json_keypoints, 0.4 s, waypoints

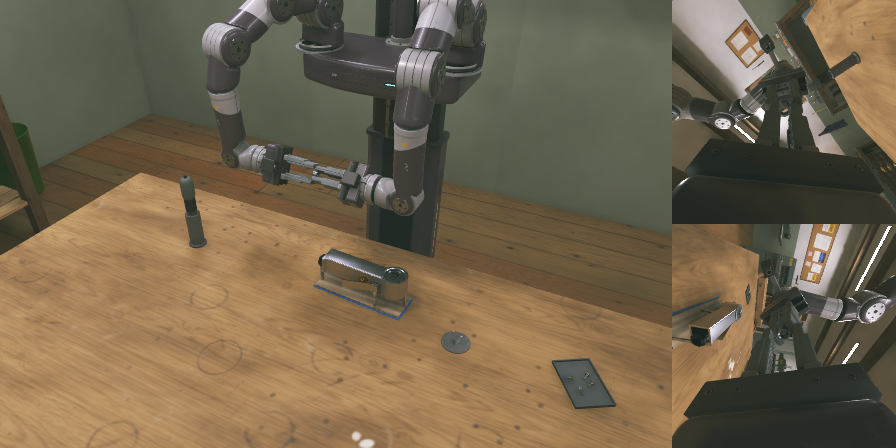R 362 -46 231, 0 100 0, -39 0 92, 28. L 362 -20 231, 0 -100 -1, 73 0 -68, 16. Base. Camera 1330 563 861, -72 -40 -56, -48 88 -1
{"right": {"points": [361.8, -166.5, 231.1, 371.1, -46.5, 208.7, 352.6, -46.4, 253.0]}, "left": {"points": [362.7, 99.5, 232.1, 375.1, -20.5, 219.2, 349.0, -20.5, 243.4]}, "base": [0.0, 0.0, 0.000]}

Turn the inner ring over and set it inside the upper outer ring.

{"right": {"points": [362.1, -195.5, 231.7, 372.8, -76.0, 207.5, 354.0, -75.1, 251.6]}, "left": {"points": [363.2, 126.2, 233.8, 370.7, 6.4, 223.9, 355.9, 6.1, 237.7]}, "base": [0.0, -0.2, 0.000]}
